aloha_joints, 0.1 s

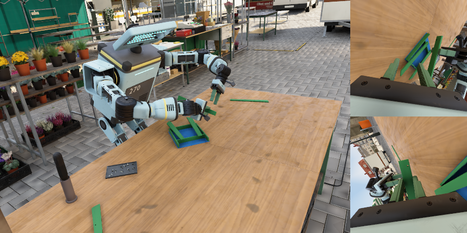R joints 105 26 -93 82 -40 34 30, 557 55 897, 0 91 -42, -19 -41 -89, 24. L joints 111 57 -91 97 -58 59 28, 523 200 896, -1 -67 -74, 0 -74 67, 49. Torso joints 387. Base. Camera 1230 -1109 1484, -56 72 -41, 81 58 -9
[1.936, 0.996, -1.593, 1.697, -1.016, 1.024, 0.482, 0.44, 1.838, 0.459, -1.629, 1.438, -0.693, 0.593, 0.520, 0.22, 0.387, 0.000, 0.000, 0.000]

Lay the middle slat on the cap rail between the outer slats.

[2.089, 0.959, -1.715, 1.756, -1.210, 1.110, 0.685, 0.44, 2.021, 0.466, -1.824, 1.518, -0.765, 0.566, 0.772, 0.00, 0.384, 0.000, 0.000, 0.000]
